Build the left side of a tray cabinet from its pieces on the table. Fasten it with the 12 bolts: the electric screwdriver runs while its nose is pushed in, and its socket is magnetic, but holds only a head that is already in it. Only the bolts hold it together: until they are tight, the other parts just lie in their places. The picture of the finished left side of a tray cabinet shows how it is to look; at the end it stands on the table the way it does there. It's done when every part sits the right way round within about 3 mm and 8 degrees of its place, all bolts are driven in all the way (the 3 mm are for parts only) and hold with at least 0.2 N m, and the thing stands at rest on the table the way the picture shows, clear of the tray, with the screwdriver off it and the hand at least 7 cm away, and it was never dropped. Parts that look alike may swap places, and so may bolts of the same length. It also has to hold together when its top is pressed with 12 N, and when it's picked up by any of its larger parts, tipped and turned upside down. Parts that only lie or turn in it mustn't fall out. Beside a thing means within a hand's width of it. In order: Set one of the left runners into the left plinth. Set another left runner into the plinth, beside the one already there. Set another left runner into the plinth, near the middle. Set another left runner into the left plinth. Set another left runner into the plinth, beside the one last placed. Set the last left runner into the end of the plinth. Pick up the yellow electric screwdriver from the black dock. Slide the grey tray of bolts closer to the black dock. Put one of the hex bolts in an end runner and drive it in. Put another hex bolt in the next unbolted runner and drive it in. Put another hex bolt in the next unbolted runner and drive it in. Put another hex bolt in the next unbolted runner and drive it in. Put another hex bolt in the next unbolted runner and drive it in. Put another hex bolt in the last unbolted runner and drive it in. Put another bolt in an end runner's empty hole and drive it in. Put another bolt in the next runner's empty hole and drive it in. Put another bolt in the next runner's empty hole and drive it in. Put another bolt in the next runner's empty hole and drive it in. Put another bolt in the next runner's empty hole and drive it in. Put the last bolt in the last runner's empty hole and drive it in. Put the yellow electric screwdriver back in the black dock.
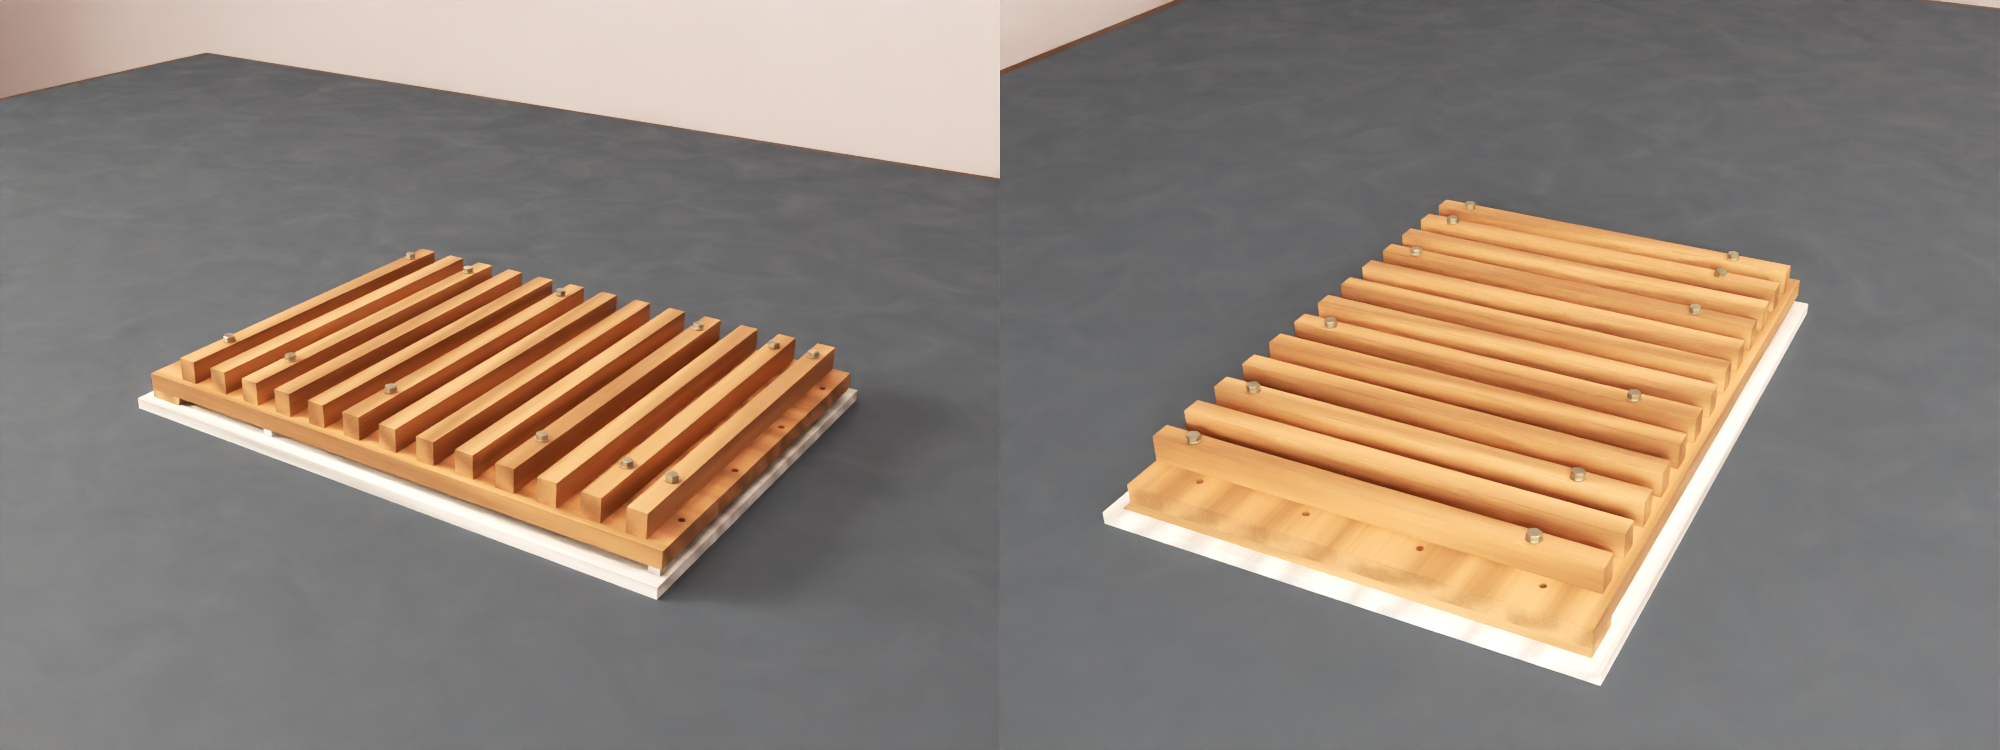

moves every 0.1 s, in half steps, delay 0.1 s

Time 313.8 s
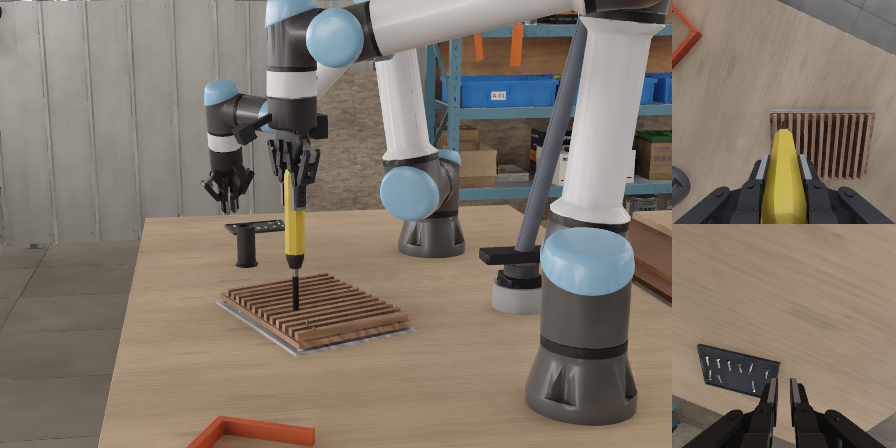C514 R441624792500596529413514453012 L487582608500600501450499586029

R499514588499518516500
R498512574499516515500
R496508554500510510500
R496504533501506506500
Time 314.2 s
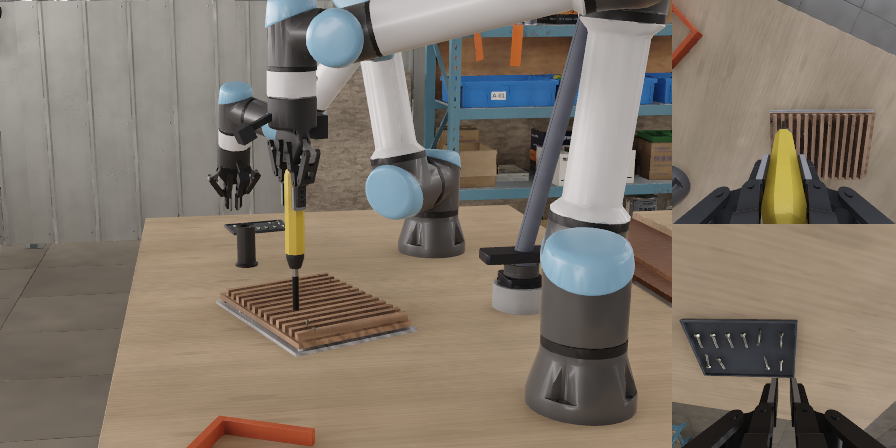C514 R440627812492595529406502466012 L487582608500600501450499586029

R497502517
hold
hold
hold
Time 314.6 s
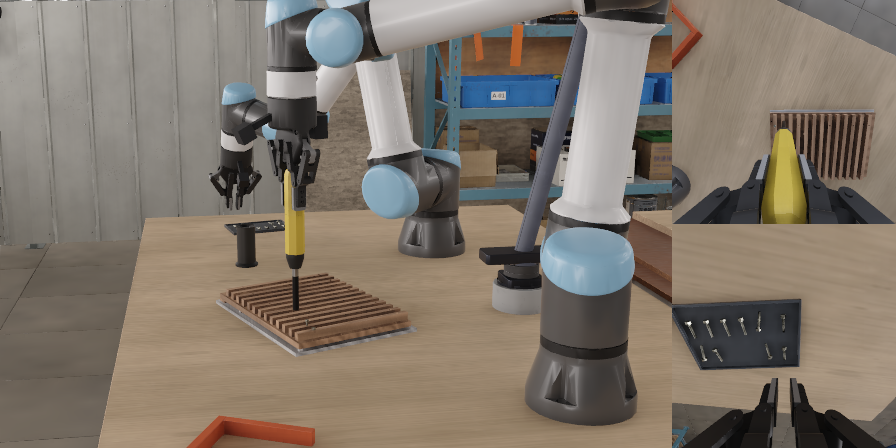C514 R440627816490595529405500469012 L487582608500600501450499587029

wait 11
L502498502
L507502503
L509504502
L507504503
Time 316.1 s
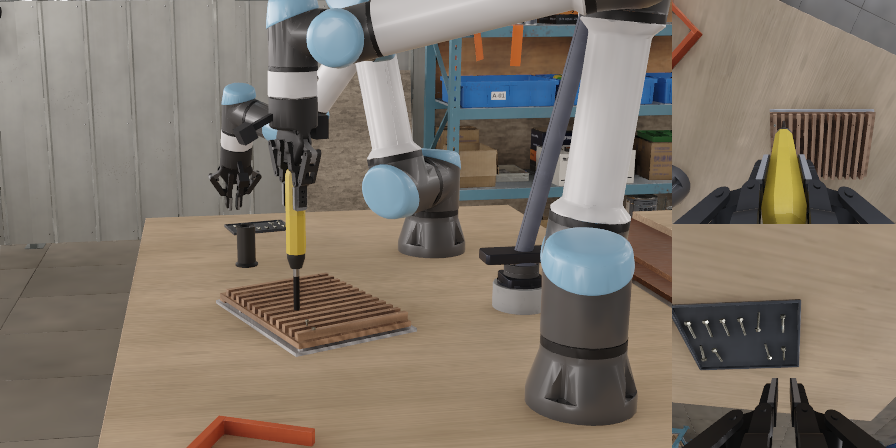C514 R440627816490595530405500468012 L487582609500600501450499586029

L507502505
L509504504
L509504504
L509504504
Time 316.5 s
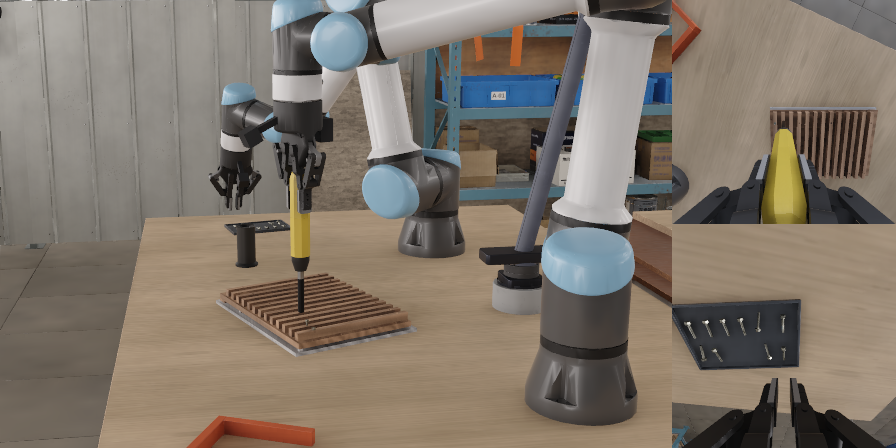C514 R440627816490595530405500468012 L489584609500600501450499586029

L507504505
L505504503
L502506502
hold
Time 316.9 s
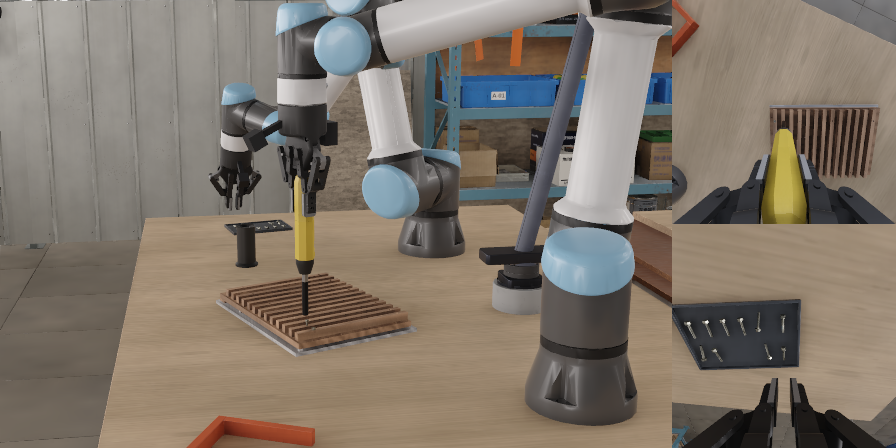C514 R440627816490595530405500468012 L490585610500600501450499586029

hold
hold
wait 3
L502498498
hold
